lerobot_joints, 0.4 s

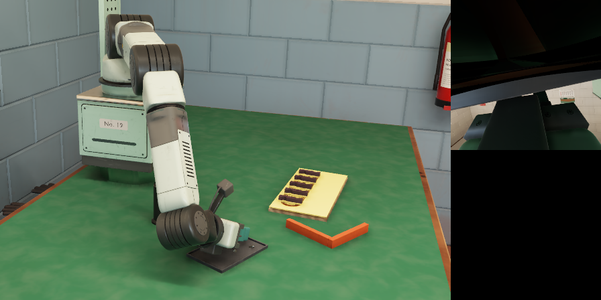R joints 59 87 2 58 41 90 26, 365 -332 27, 26 88 -40, -96 28 0, 27. Camera 577 -1385 552, -21 93 -31, 97 24 4
{"j1.pos": 59.2, "j2.pos": 87.2, "j3.pos": 1.9, "j4.pos": 57.6, "j5.pos": 41.1, "j6.pos": 90.5, "j7.pos": 26.3, "grip.pos": 29}

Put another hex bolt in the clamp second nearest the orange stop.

{"j1.pos": 59.2, "j2.pos": 87.6, "j3.pos": 1.9, "j4.pos": 57.3, "j5.pos": 41.1, "j6.pos": 90.4, "j7.pos": 26.2, "grip.pos": 26}
